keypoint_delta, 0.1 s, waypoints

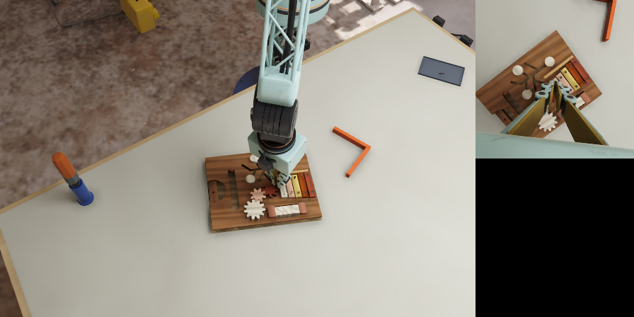R 104 1037 612, 10 99 12, 79 -1 -61, 5. Base. Camera 1103, -1 83 55, 100 1 0

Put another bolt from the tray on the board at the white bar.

R501501499502499499494500506 B500500500
